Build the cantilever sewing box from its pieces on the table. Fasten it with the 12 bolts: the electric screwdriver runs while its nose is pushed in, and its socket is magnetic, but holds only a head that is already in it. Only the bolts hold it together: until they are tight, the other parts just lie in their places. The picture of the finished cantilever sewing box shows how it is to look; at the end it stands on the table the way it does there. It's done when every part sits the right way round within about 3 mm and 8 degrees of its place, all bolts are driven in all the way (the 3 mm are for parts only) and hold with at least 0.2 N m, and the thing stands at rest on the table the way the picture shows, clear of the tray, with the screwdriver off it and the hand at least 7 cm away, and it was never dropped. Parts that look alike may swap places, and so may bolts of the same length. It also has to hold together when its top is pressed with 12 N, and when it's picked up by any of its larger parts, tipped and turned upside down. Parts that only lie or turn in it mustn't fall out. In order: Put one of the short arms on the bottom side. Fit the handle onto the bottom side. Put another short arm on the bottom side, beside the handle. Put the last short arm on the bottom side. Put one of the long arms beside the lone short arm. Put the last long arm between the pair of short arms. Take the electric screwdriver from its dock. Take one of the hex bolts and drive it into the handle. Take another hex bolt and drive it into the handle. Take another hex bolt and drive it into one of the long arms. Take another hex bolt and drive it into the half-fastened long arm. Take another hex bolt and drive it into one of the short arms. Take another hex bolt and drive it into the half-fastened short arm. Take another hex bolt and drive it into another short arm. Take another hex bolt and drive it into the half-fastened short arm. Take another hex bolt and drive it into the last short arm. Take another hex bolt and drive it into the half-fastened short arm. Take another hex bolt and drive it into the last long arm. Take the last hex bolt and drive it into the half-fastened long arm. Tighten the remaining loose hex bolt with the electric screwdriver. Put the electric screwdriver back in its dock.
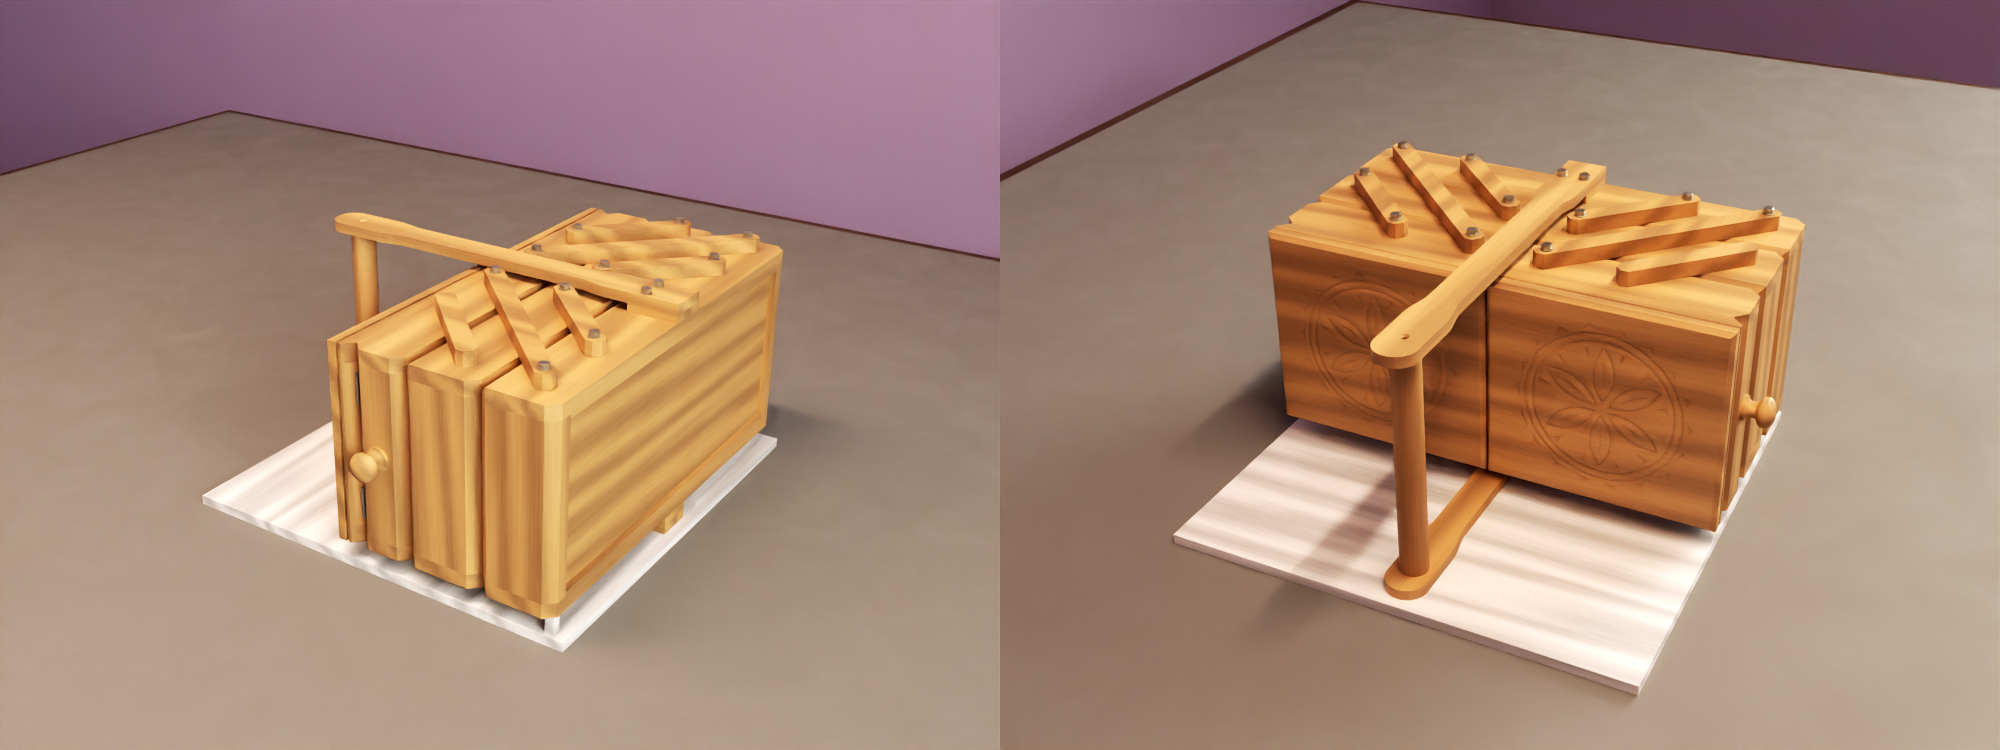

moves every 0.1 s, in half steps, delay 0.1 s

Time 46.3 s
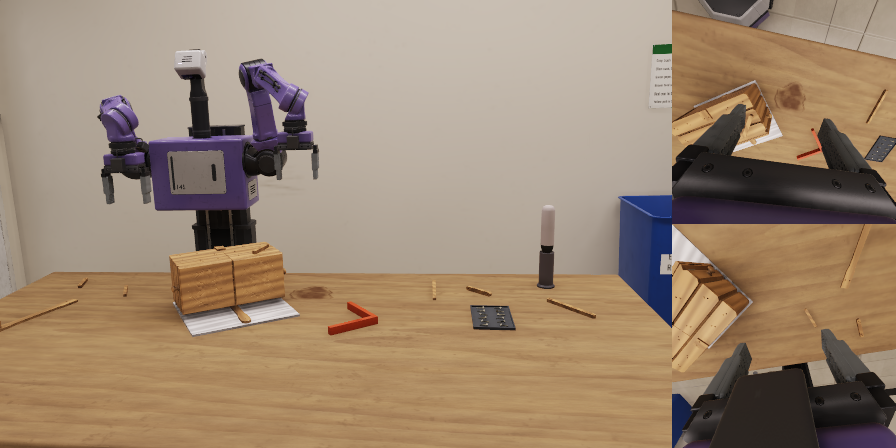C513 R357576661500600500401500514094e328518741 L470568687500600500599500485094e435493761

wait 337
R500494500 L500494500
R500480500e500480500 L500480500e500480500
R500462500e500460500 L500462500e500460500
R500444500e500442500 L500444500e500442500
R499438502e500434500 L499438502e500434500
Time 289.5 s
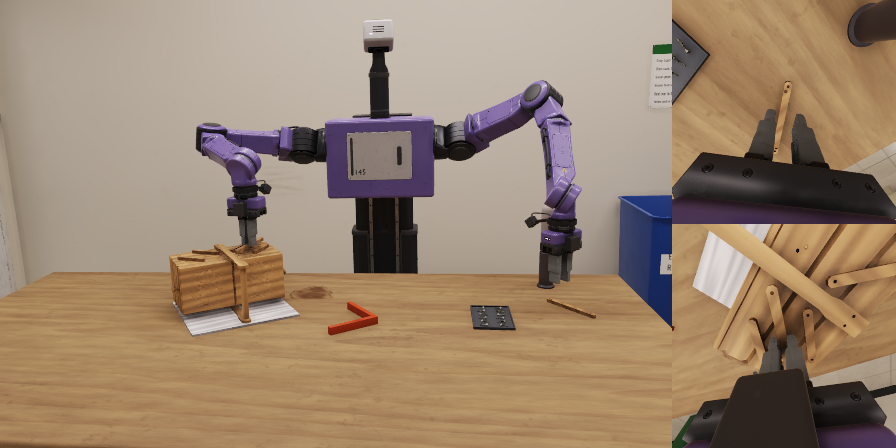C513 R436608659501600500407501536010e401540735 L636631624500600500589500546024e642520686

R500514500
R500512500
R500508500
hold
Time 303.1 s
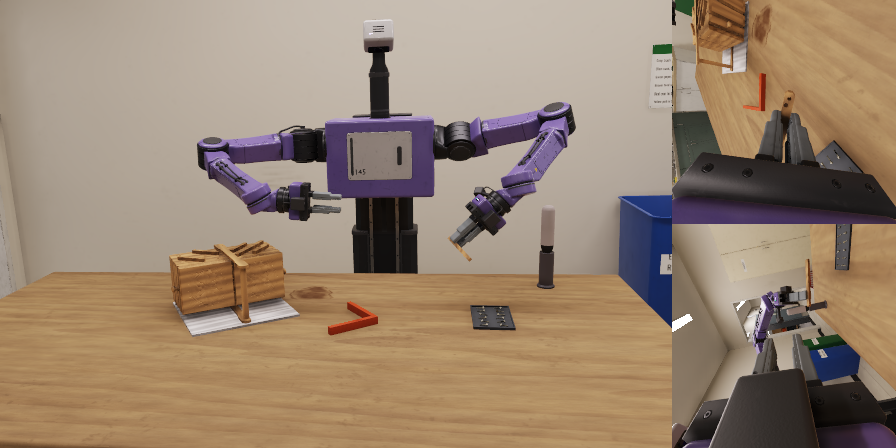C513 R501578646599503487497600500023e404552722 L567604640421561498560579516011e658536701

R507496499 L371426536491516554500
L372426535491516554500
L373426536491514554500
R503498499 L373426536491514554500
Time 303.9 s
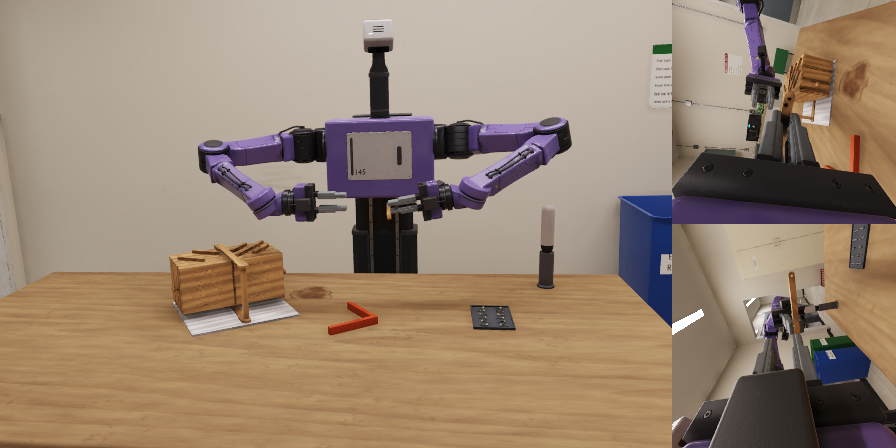C513 R504578646599499487501600499023e405553720 L527581652401509511510600501011e649546685

R549500493 L455472512497504521500
R541500495
R526500498
hold
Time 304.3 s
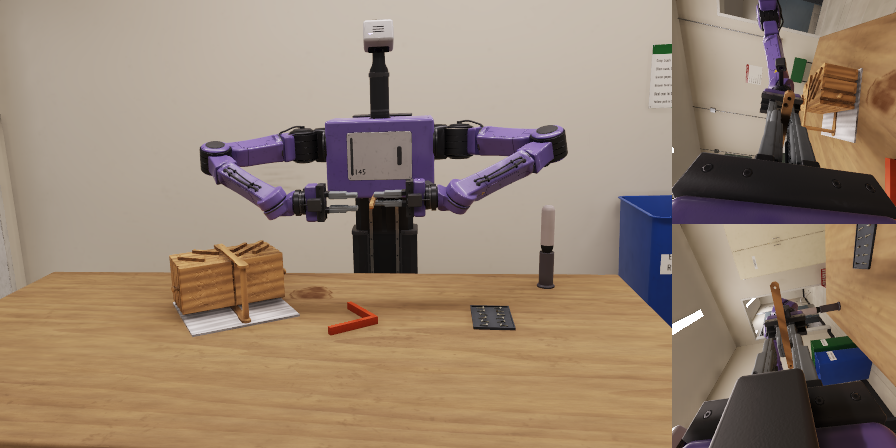C513 R511578645599499487501600499023e407554716 L521578653401501512501600500011e646549682

hold
hold
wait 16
R503500499e501506498
R513500498500498500500
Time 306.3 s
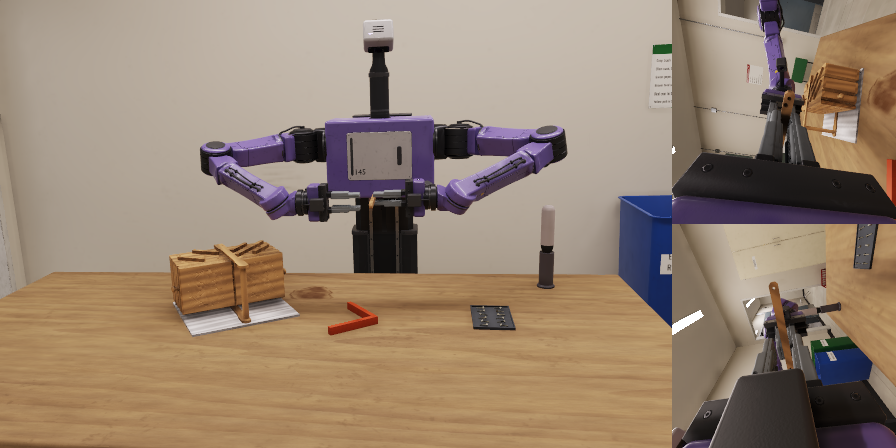C513 R512578645599499487501600499023e407554716 L521578653401500512500600500011e646550682

R524498497
R537496495
R542498494
R540498494
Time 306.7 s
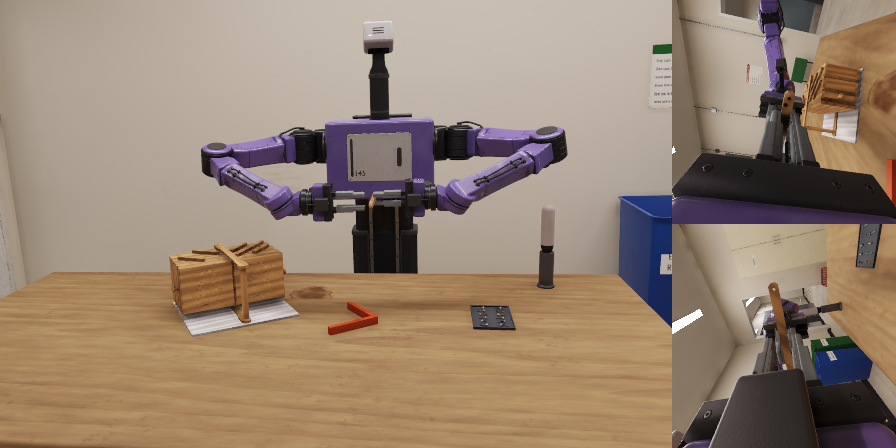C513 R517578644599499488501600499023e409555712 L521578653401500512500600500011e646550682

R528500495
R515500497
hold
hold
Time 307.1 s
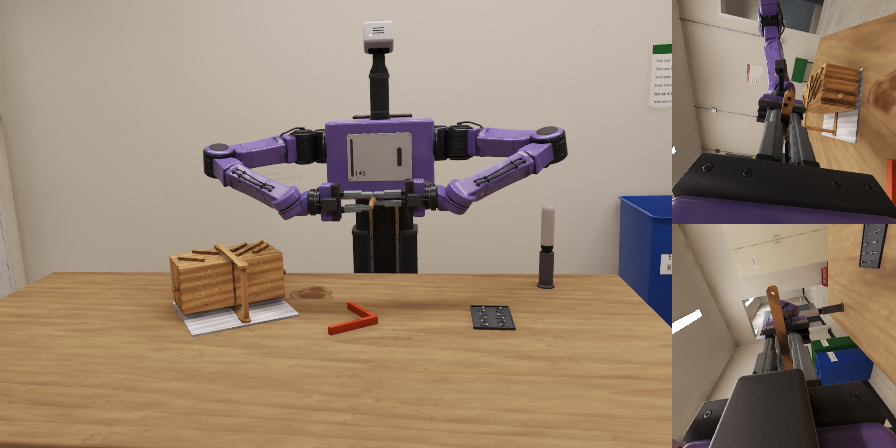C513 R520578643599499488501600499023e411555710 L521578653401500512500600500011e646550682

hold
R502500501502500501477
hold
hold
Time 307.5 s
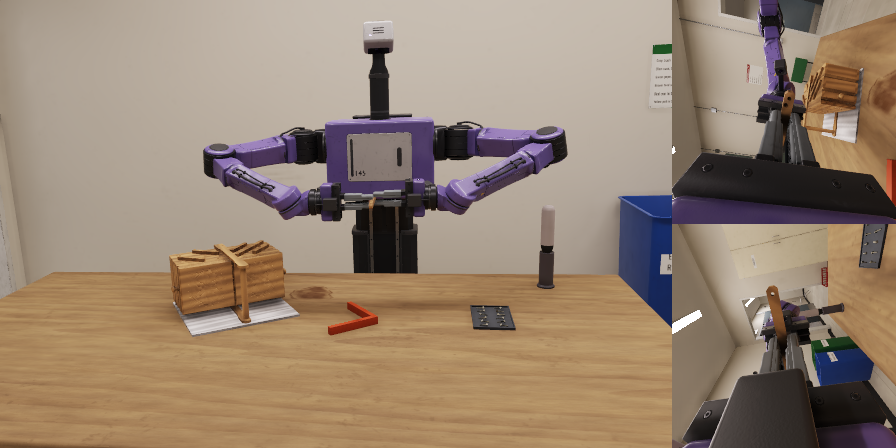C513 R520578643599499487501600500011e411555710 L521578653401500512500600500011e646550682

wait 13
L500498500500500500515
L500498500500500500513
hold
hold
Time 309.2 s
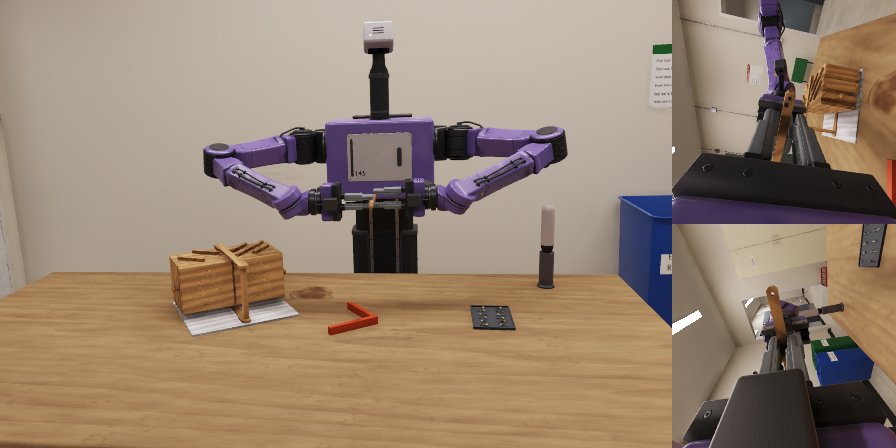C513 R520578644599500488500600500011e411555710 L521578653401500512500600500024e646550682

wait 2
L502500501
L512500500
L524502497
L548502492498500492500
R497500501 L568504487496502482500
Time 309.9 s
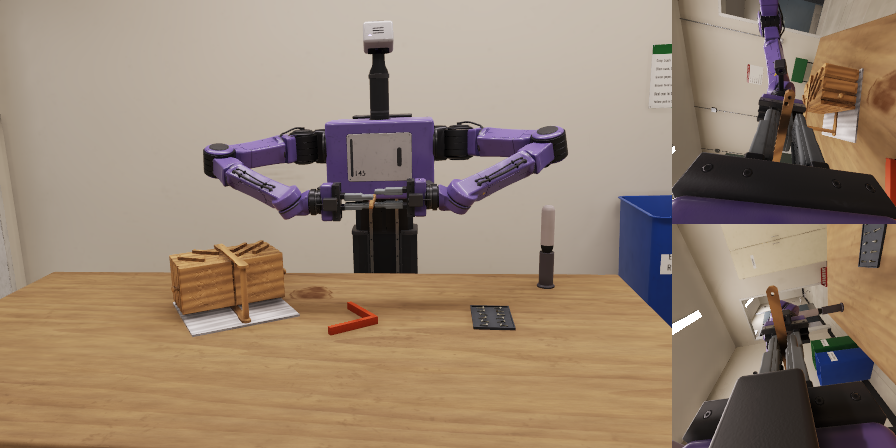C513 R520578644599500488500600500011e411555710 L523578653401500512500600500024e648549684

R483502502495496504500 L583508482493502462500
R464506503491490513500 L589514478492502443500
R433514506484480525500 L592516473491500429500
R402524508477472538500 L596516470490500419500
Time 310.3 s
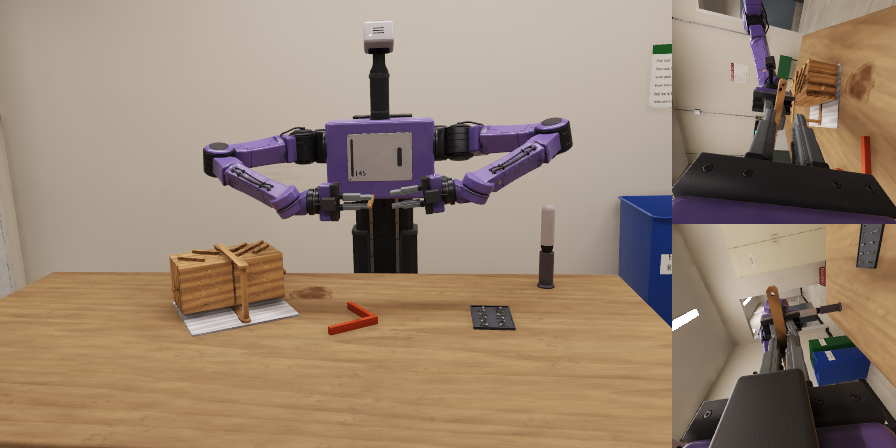C513 R518578644599502489498600498011e410554711 L534579650402517513516599497024e652543690

R379530509475466546500 L600516468490498415500
R365534508472464551500 L601516466488498414500
R359536507471462553500 L606516465488498414500
R356538508470462554500 L608514466486498413500e458400514
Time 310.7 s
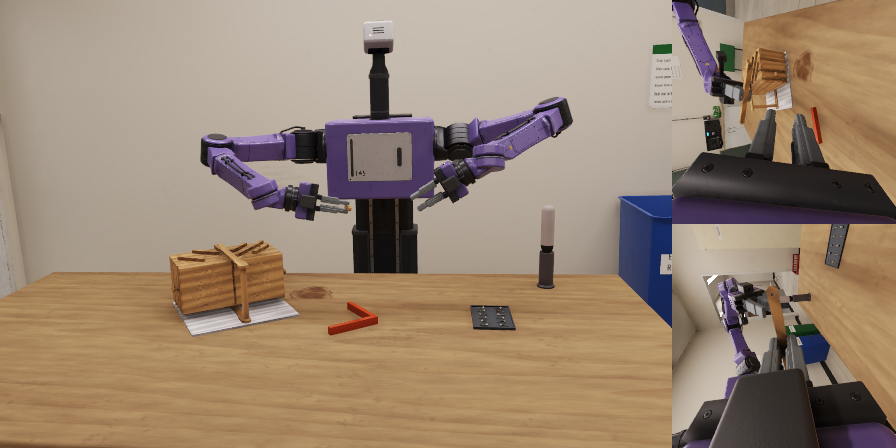C513 R501582645597522504479596483011e408547714 L550582646419557511556582492024e653528696

R355538507470462554500 L611510465487498411500
R353536506470462554500e497478510 L612506466487498411500
R351534505470462554500 L613502464488500414500e426404505
R349534501468462553500 L610500467489500416500
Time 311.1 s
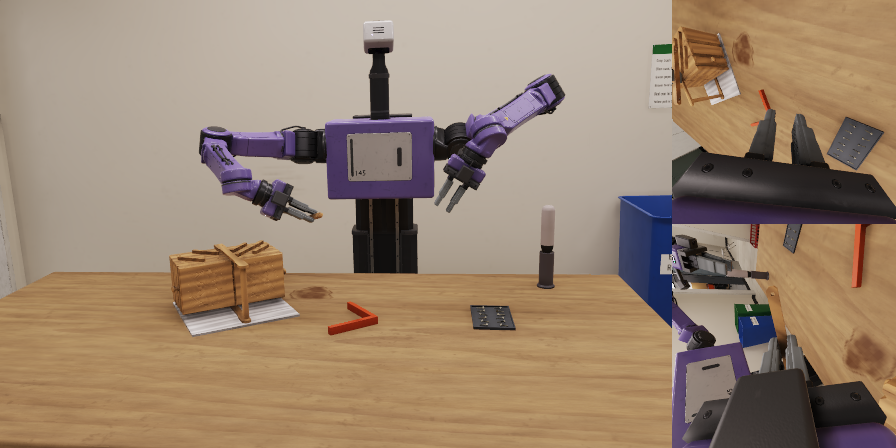C513 R479588646585551516458582461011e408542716 L567584641453588506587547488024e646513698

R349532501468462553500 L593500471489500428500
R349530501470462554500 L572498478492500443500
R351528501470462554500 L544496486495500463500
R351526498470462554500 L524498493
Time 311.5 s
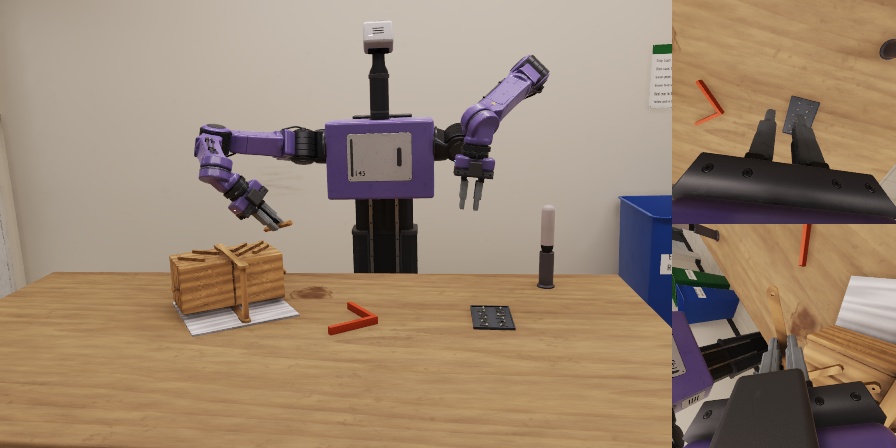C513 R452594647559578520447556436011e407540719 L583584636494600500599506486024e633499698

R349526497470462554500
R347526496470462554500
R347526496470462554500
R350526495469462552500e484516537
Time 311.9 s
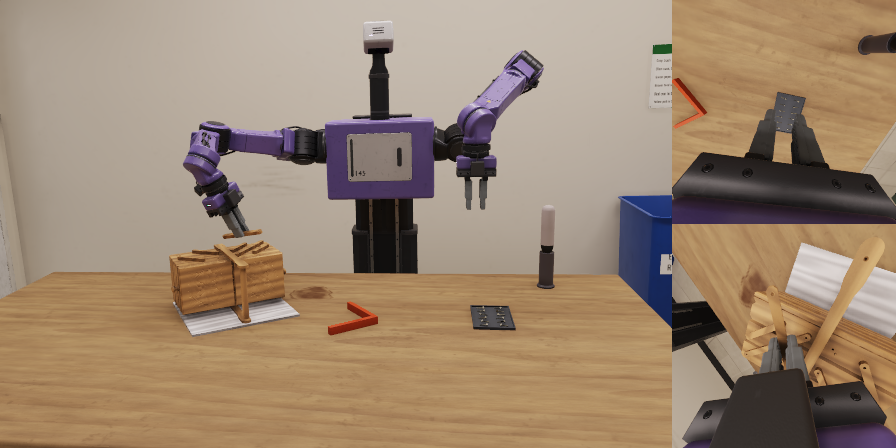C513 R428598646530594515450529418011e405539722 L585584635500600500599500486024e632499698

R366528495472466546500
R390532497476472539500
R426534498485480528500
R460534498
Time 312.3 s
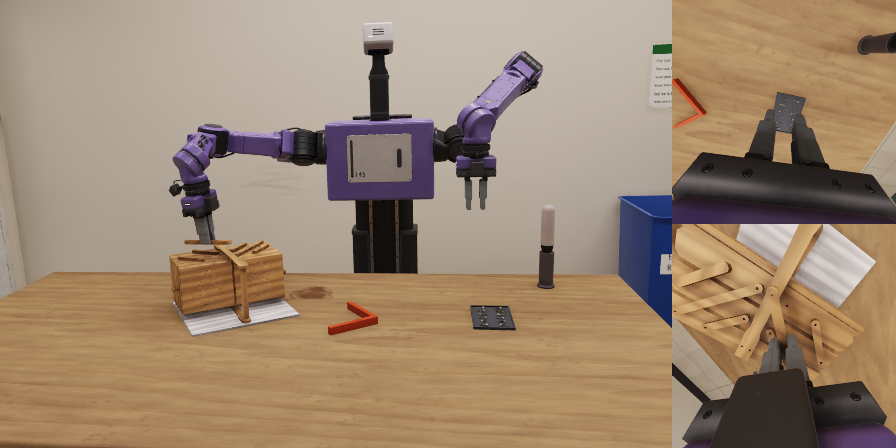C513 R409602646507600505460508409011e403541727 L585584635500600500599500486024e632499699

R483526498
hold
R500506500
hold
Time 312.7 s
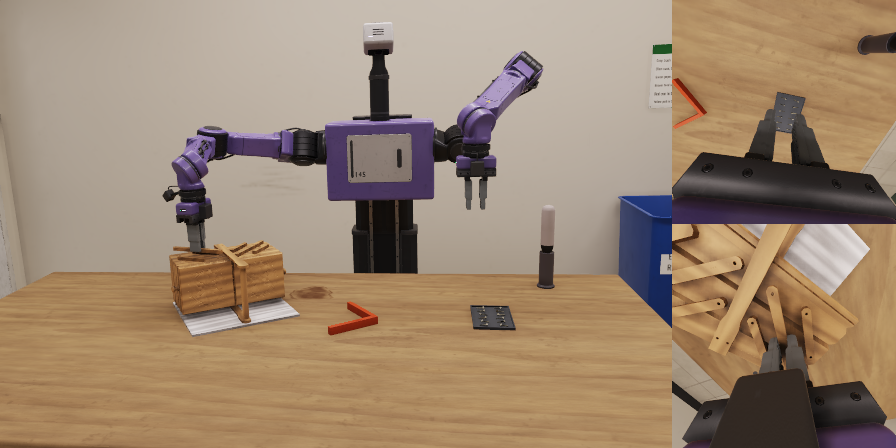C513 R404607645500600502464502407011e403543728 L585584635500600500599500486024e632499699

hold
hold
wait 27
R503502499497500501500
R503506499
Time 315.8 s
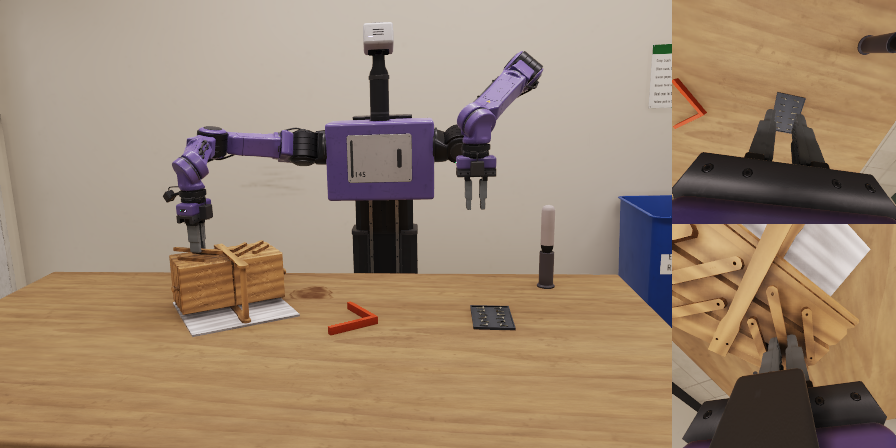C513 R404607645500600502464502407011e403543728 L585584635500600500599500486024e632499699

R503510499
R500512500
R500514500
R500514500
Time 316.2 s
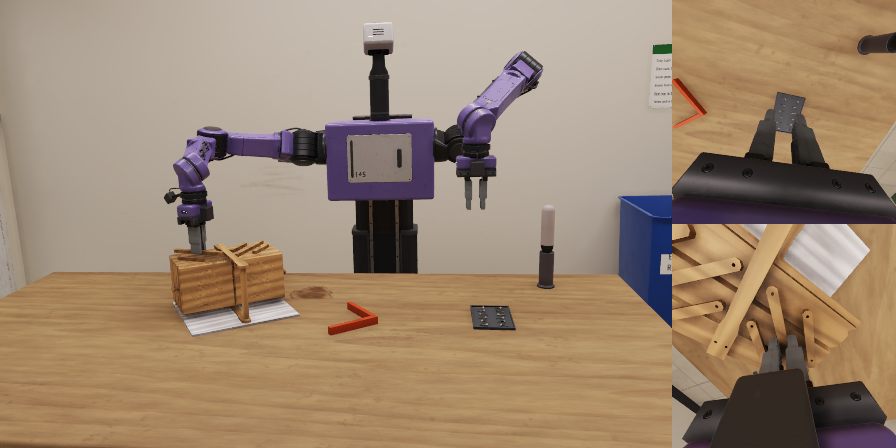C513 R405608645500600501464501407011e403543728 L585584635500600500599500486024e632499699

R499514502
R499510502
hold
R500504500
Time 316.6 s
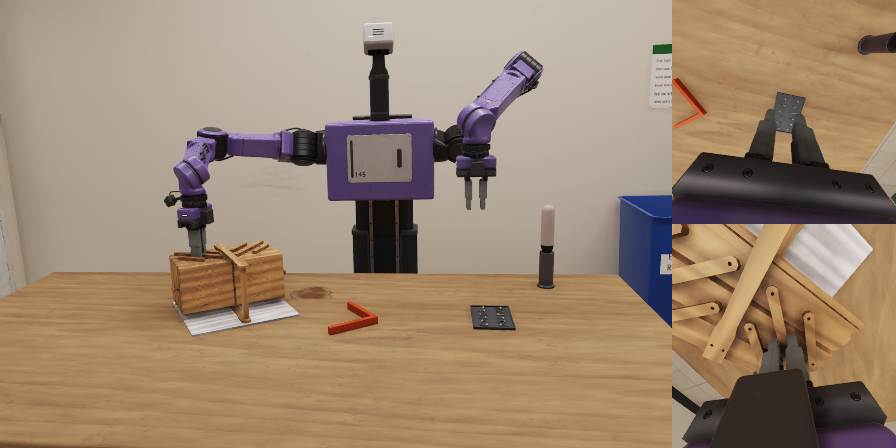C513 R405610645500600501465501407011e403543728 L585584635500600500599500486024e632499699

hold
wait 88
R500504500500500500515
R500504500500500500507 L498494499
L498484499
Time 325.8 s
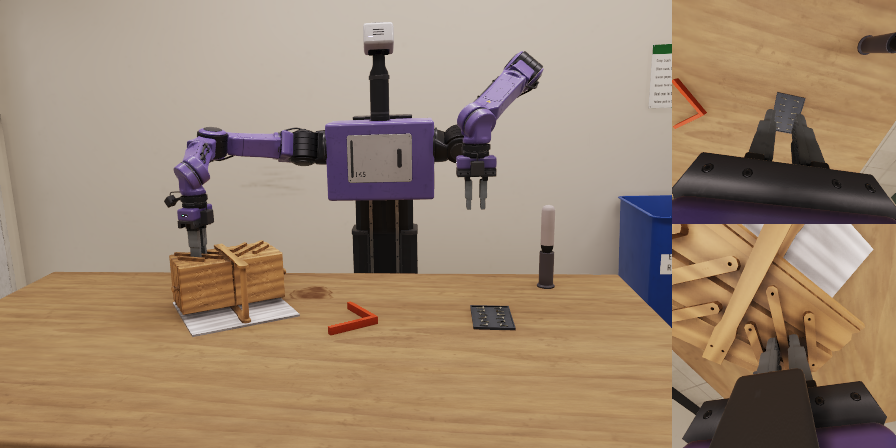C513 R405611645500600501464501407023e403544728 L585584635500600500599500486024e631499699

L500476500e504492505
Re499504502 L500470500
R500490500 L500476500
R500478500 L500486500
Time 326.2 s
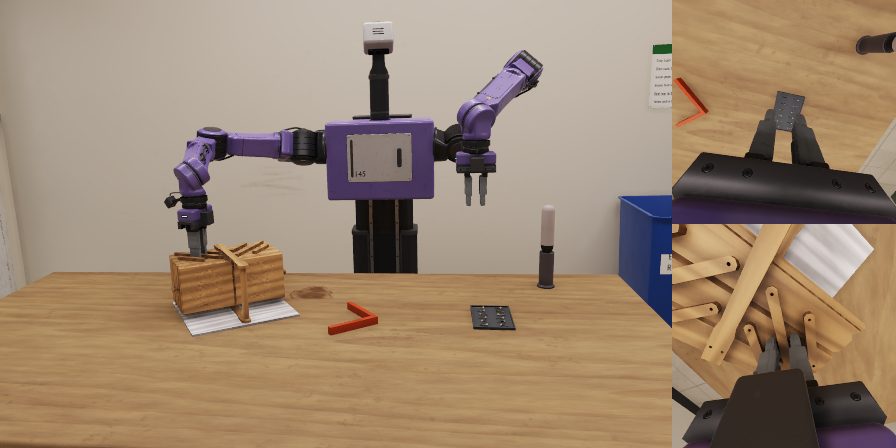C513 R405611646500600501464501407018e403544728 L585580635500600499599500486024e632498700

R498452499
R499422502
R499410502
R501416503
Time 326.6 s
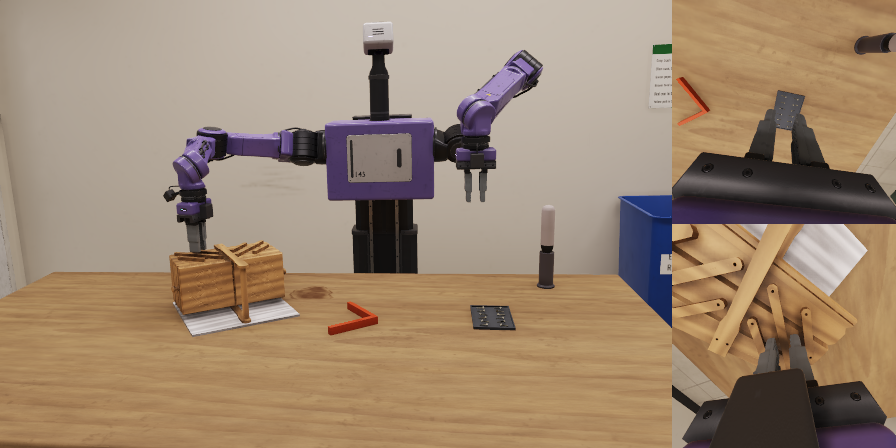C513 R404603645500600500464500407018e403542729 L585579635500600500599500486024e632498700

R499442502
R500468500
hold
hold
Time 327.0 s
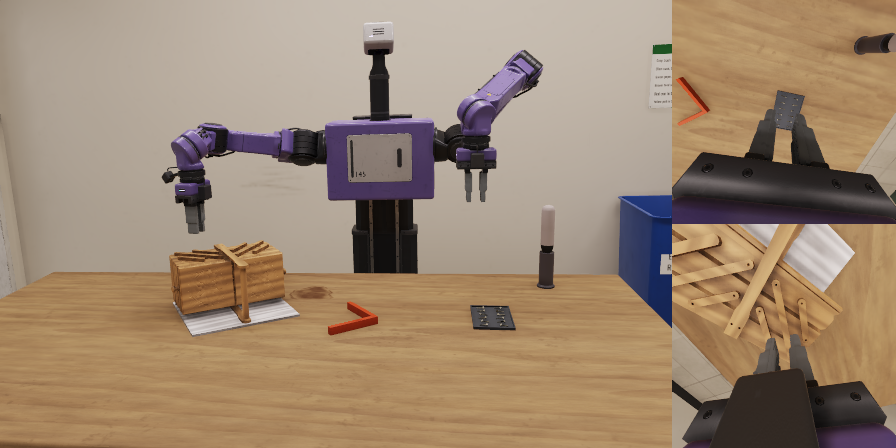C513 R404594646500600500464500407018e403540730 L585579635500600500599500486024e632498700

hold
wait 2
R499500502 L498498499 B500500497
R493500508500502500500 L492498498 B500500490
R484500521500504500500 L481500494500504500500 B500500481
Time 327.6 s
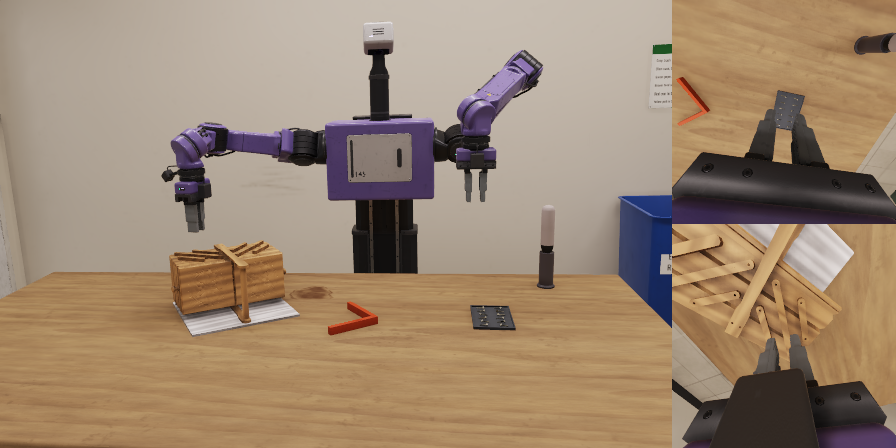C513 R404593646500600501464501407018e402540731 L584579635500600500599500486024e631498699

R473500533498506499500 L469500490500506500500 B500500473
R465502543498508499500 L460500490500510500500 B500500465
R465500547500510500500 L457498488500510500500 B500500457
R469500549500510500500 L456500489500510500500 B500500450
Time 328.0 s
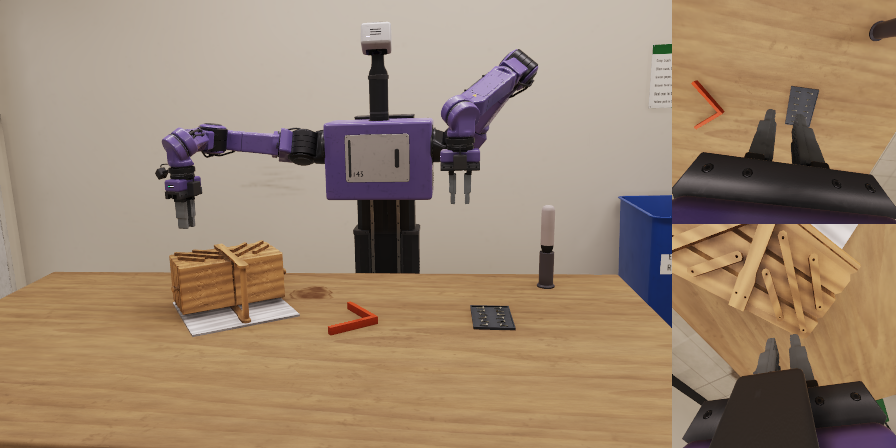C513 R393593660500600500455500411018e400541744 L571579631500600500597500476024e624498691

R471500548500510500500 L458500493500510500500 B500500444
R476500548500510500500 L460500494500508500500 B500500438
R479500546 L462498498499508502500 B500500432
R483500543500508500500 L464498499499508502500 B500500427
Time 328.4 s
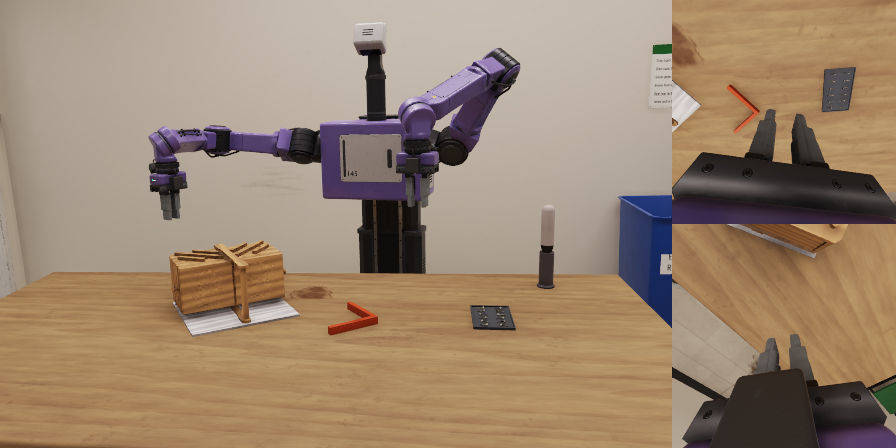C513 R373593699500600500434500425018e401545783 L539579626500600500588500453024e600497670

R487500541 L469500503 B500500424
R492500535500506500500 L473500503500506500500 B500500421
R497500530 L479500505 B500500419
R498500524501504498500 L484500505500504500500 B500500417
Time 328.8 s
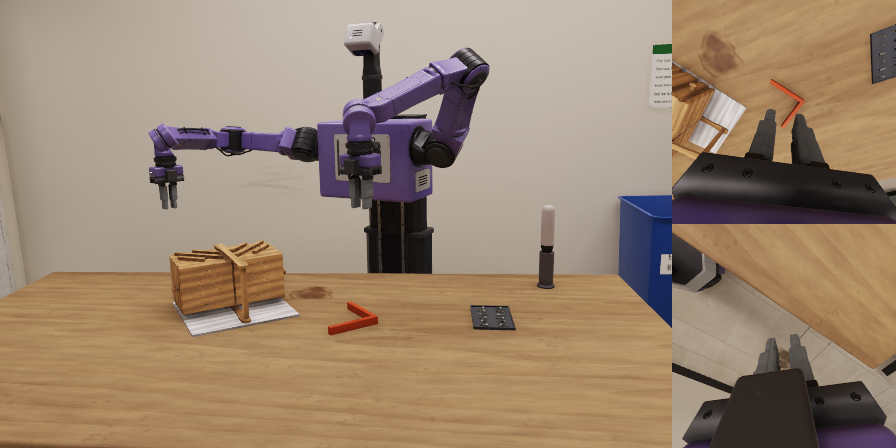C513 R364593738500600500418500442018e409547809 L508579629500600500575500434024e581497660

R500500521501504498500 L488500505 B500500416
L491500504 B500500416
L496498503499502502500 B500500418
R501498498 L500498500 B500500420
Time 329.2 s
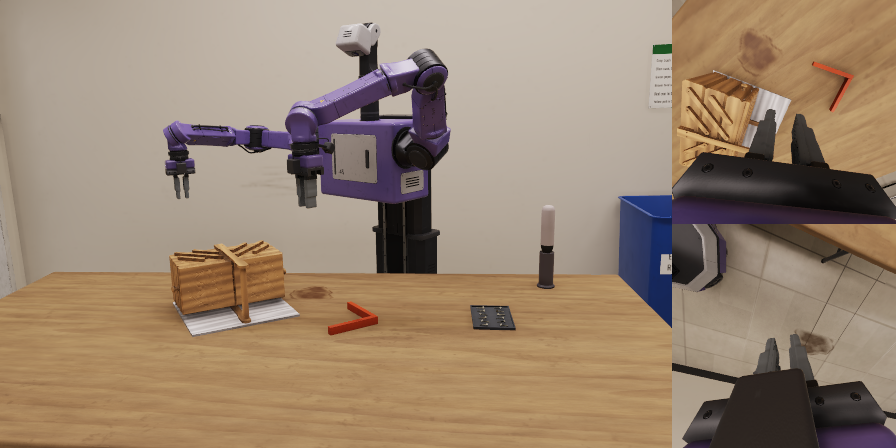C513 R365594785501600500406501466018e427548841 L474579641500600500554500416024e553497652

R499498493 L506500497500500500500 B500500423
R498498487502498501500 L511500492500498500500e508500490 B500500427
R494500481502496501500 L513500489500496500500 B500500431
R491500475 L517500486500496500500 B500500436
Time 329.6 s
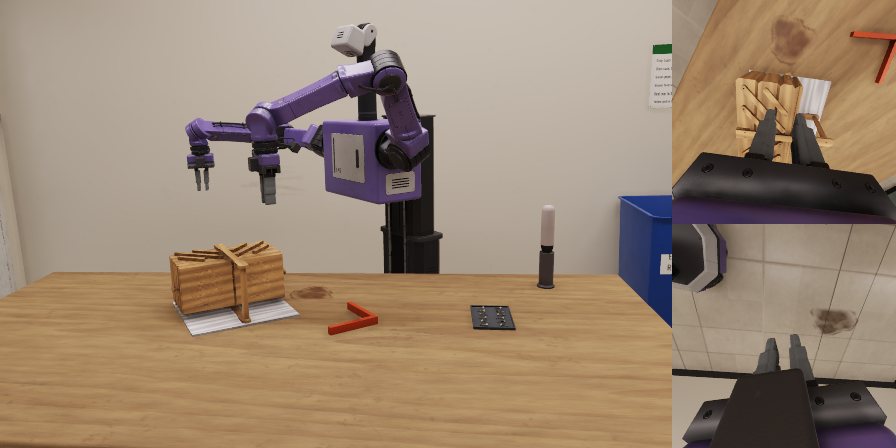C513 R375593823501600500401501489018e448548863 L449579658500600500533500406024e528497651

R487500470500494500500 L519500483500494500500 B500500443
R483498465500494500500 L520500479500494500500 B500500450
R480498462500492500500e473490483 L523500474500492500500 B500500456
R477498458500492500500 L524500472500492500500 B500500463
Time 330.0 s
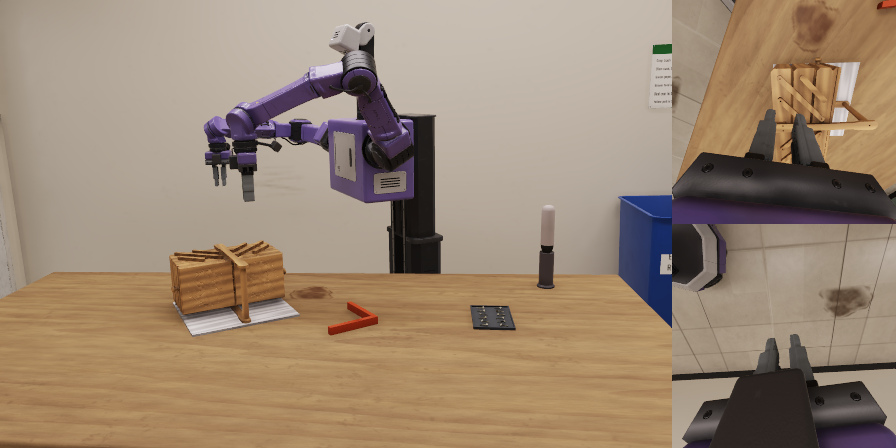C513 R388593848501600500400501505018e468545877 L434579673500600500518500402024e510497652

R475500454499492502500 L526500469500492500500 B500500471
R471500452499490502500 L527500467500492500500 B500500480
R471498450500490500500 L529500463500490500500 B500500488
R468498446500490500500 L529500463500490500500e533504477 B499500496
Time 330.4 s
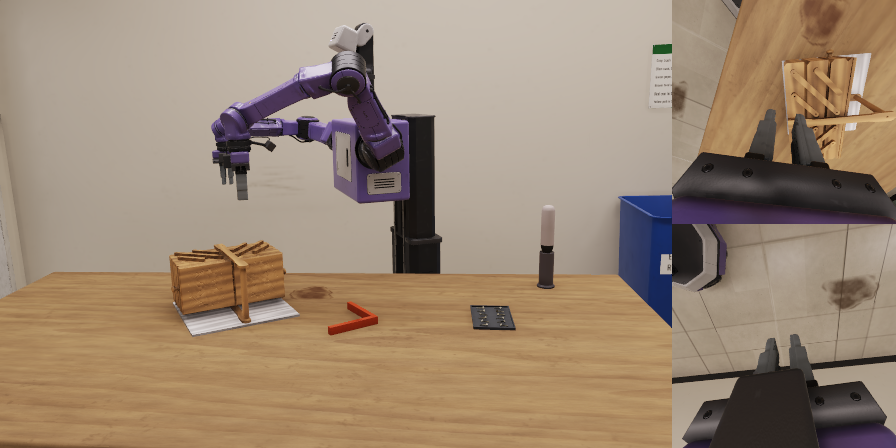C513 R391594852500600500400500508018e470543878 L432579676499600500515500401024e508497651

R471498450500490500500 L526500464500490500500 B492500500
R476500457 L524500472500492500500 B481500501
R489496474 L521498482 B469500500
R501494487 L520494493 B458500500
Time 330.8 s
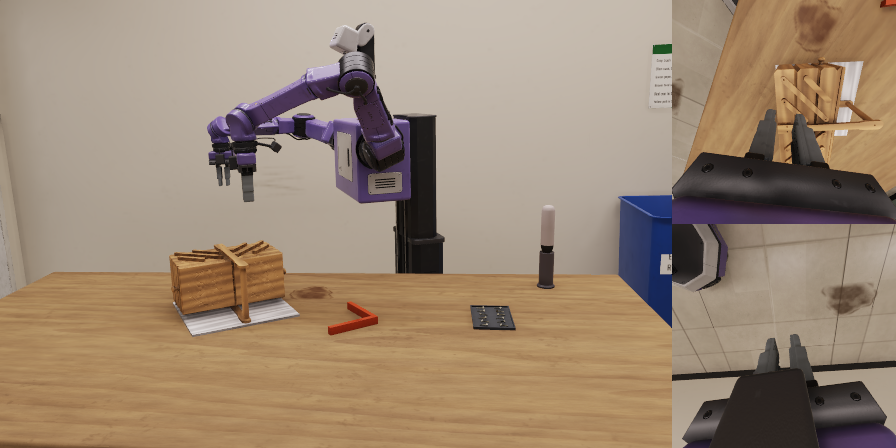C513 R389594846501600500400501504018e469540875 L437580672500600500519500402024e515498649

R505496496499498502500 B449500500
B442500500
B437500500
B434500501
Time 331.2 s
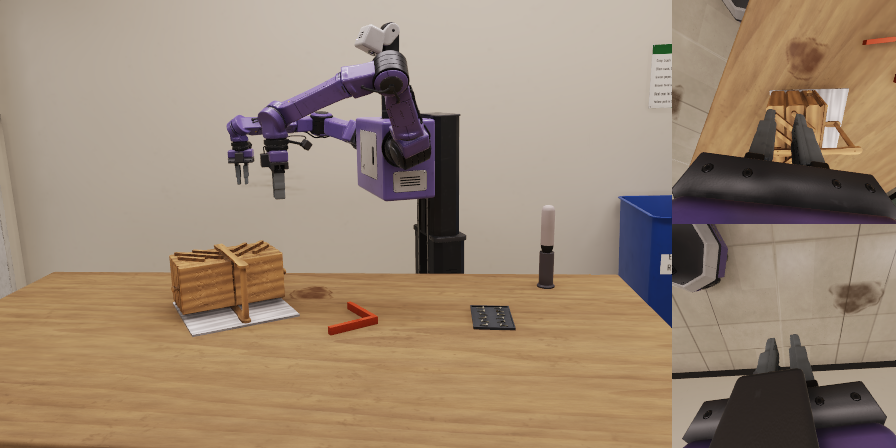C513 R410594849501600500400501502018e488540879 L460579676499600500520500402024e537498653

R501498498 L503498499 B434500501
B437500500
R500500500 B441500500
B448500500
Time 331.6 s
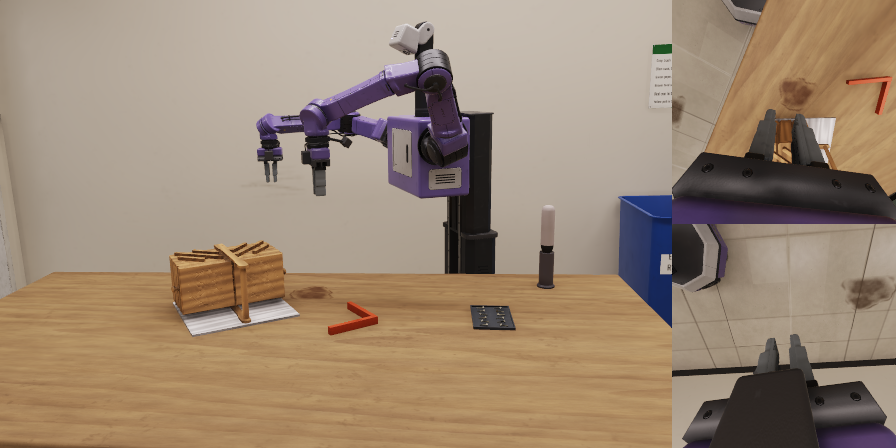C513 R437593855500600500400500502018e515540884 L488579681499600500520500402024e565498658

B457500500
B467500500
B478500500
hold
